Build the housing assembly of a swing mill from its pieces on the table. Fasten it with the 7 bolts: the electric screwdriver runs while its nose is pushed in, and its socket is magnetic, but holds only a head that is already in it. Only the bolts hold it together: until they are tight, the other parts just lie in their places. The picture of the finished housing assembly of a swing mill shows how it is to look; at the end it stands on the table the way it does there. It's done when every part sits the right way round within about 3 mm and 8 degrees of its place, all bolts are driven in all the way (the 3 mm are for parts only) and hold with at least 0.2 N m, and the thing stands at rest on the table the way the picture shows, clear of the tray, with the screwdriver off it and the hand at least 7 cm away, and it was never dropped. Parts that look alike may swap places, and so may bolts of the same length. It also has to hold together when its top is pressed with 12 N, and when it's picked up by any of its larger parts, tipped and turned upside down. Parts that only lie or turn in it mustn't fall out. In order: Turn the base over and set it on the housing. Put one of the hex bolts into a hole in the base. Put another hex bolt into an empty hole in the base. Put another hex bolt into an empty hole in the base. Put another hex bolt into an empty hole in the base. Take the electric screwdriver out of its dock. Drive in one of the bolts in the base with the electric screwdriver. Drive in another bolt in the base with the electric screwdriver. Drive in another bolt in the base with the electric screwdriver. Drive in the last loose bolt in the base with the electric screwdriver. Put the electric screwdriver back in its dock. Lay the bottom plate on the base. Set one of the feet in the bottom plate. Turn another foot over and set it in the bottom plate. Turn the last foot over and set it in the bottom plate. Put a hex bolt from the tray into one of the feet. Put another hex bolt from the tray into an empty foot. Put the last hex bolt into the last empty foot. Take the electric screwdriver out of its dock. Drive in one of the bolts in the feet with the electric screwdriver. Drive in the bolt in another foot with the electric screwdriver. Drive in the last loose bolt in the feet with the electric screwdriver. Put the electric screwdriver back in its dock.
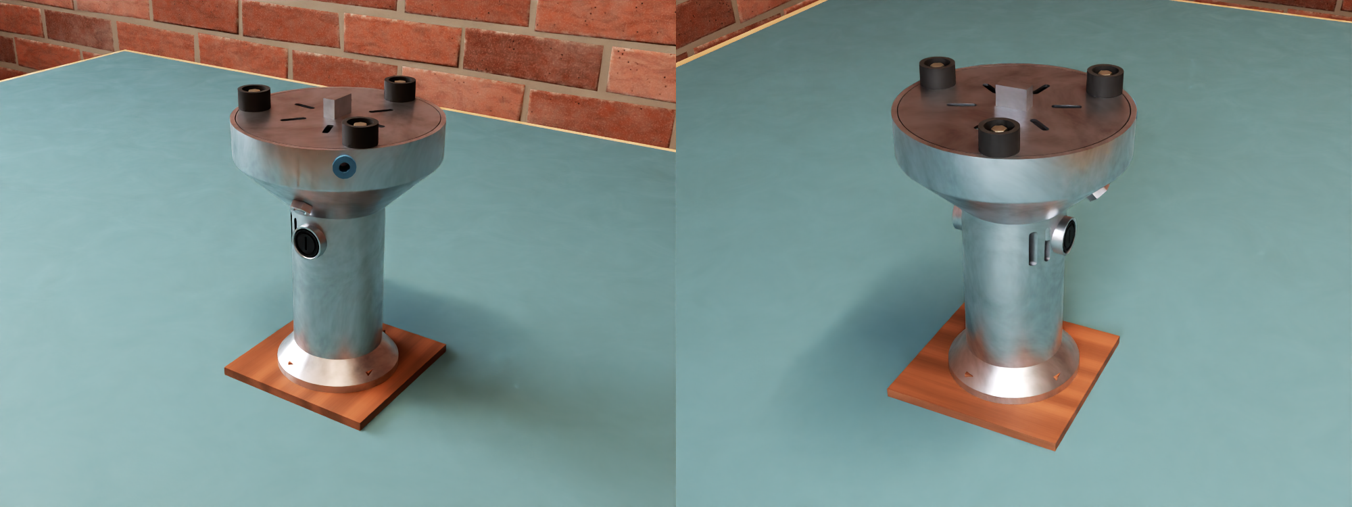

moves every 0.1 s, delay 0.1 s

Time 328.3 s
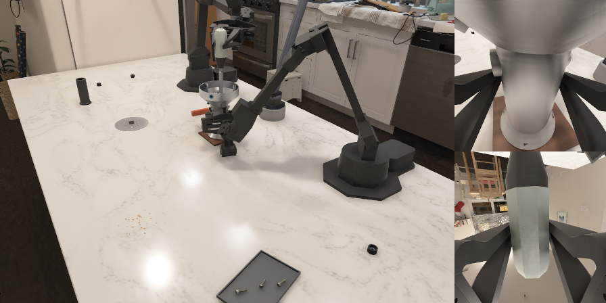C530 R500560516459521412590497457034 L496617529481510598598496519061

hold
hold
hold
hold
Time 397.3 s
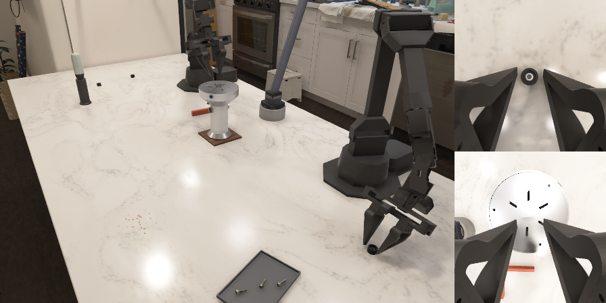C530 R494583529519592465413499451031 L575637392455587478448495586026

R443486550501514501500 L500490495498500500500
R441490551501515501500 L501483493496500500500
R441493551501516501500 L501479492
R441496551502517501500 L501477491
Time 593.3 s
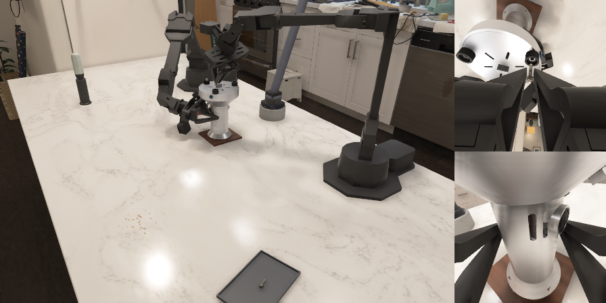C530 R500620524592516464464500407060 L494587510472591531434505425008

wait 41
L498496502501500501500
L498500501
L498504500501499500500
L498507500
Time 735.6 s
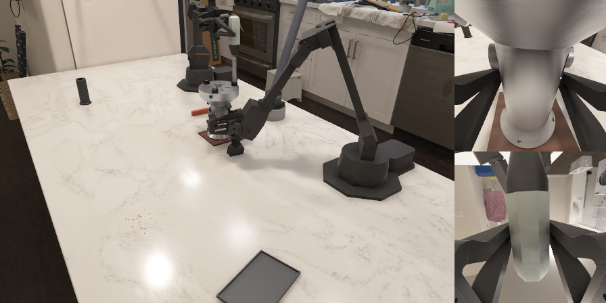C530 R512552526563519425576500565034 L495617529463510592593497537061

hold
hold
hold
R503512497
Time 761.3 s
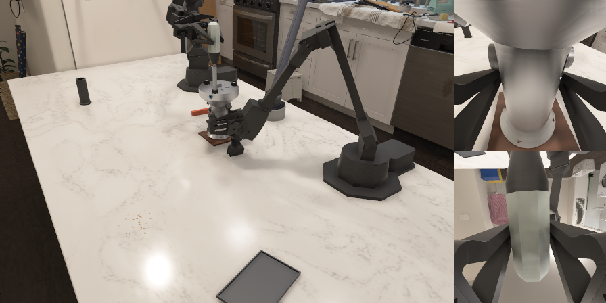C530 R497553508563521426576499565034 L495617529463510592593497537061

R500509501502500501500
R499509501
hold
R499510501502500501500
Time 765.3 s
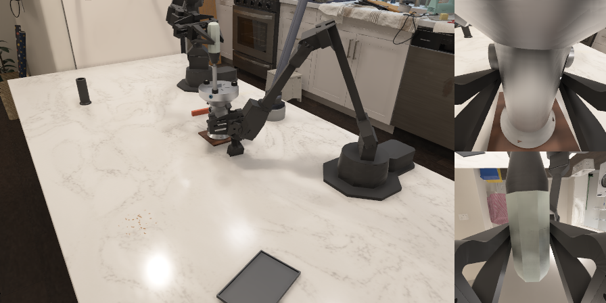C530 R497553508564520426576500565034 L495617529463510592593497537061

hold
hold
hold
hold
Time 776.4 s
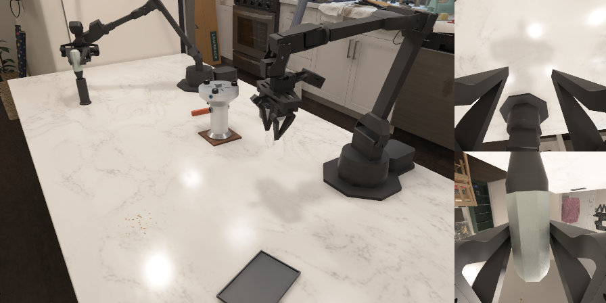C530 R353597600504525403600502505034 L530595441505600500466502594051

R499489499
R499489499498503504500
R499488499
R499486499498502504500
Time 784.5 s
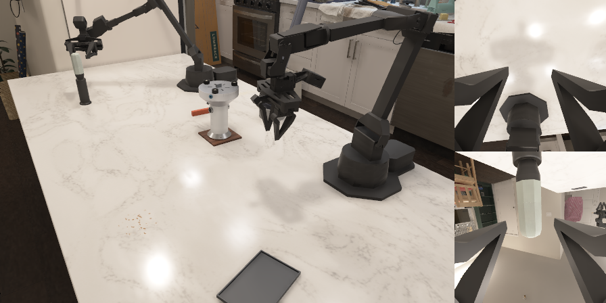C530 R352594614502525403600500502056 L531595441506600500466502594051

hold
hold
hold
hold
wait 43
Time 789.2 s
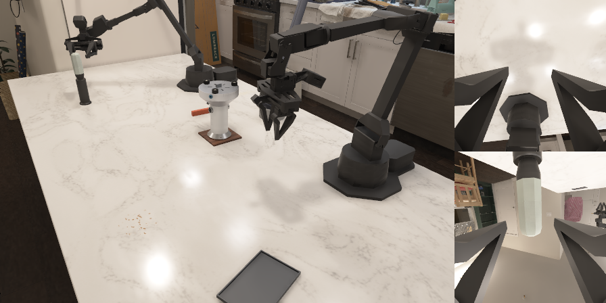C530 R352593614502525403600501502056 L531595441506600500466502594051

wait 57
L500494500
hold
hold
hold
hold
hold
hold
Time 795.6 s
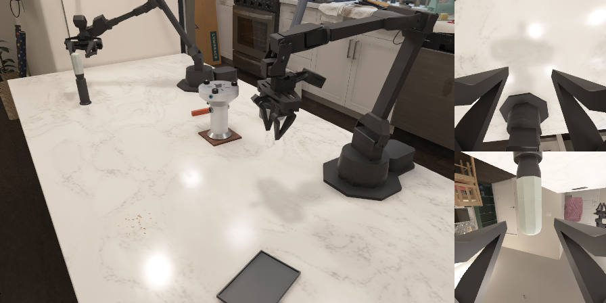C530 R352593614502525403600501502056 L531595441505600500466502594051

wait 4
L501494500
L505494499
L512494498
L526494497
L536494496
L536494496
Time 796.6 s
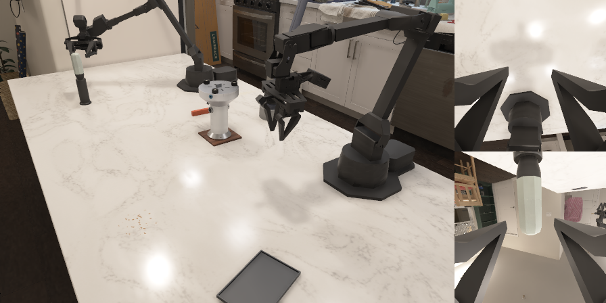C530 R352593614502525403600501502056 L536595440505600500466502594051

L528495496
L517495498
hold
hold
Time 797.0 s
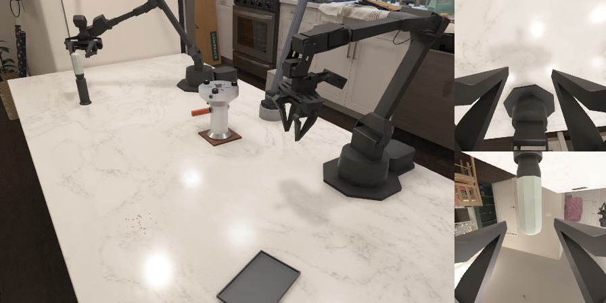C530 R352593614502525403600501502056 L542595440505600500466502594051

hold
L503496499
hold
hold
hold
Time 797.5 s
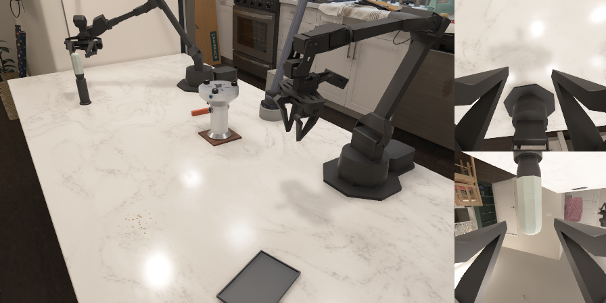C530 R352593614502525403600502502056 L543595439505600500466502594051

hold
hold
hold
hold
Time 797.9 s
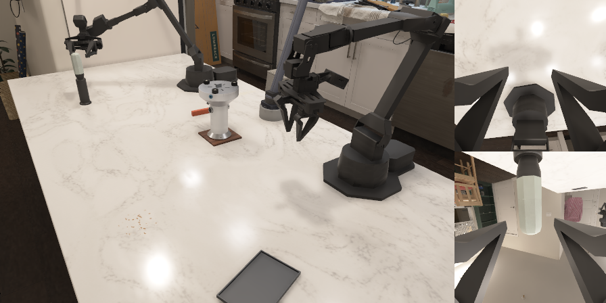C530 R352593614502525403600502502056 L543595439505600500466502594051

hold
hold
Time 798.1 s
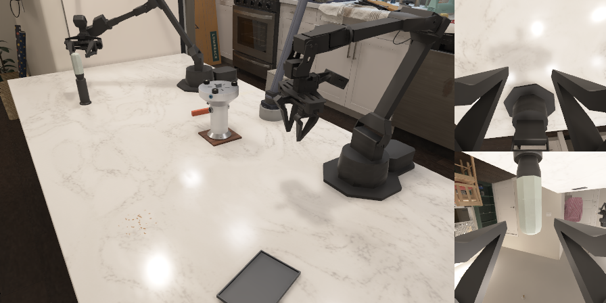C530 R352593614502525403600502502056 L543595439505600500466502594051

hold
hold
hold
hold
hold
hold
hold
hold
hold
hold
hold
hold
hold
hold
R501481500 L501495500
done
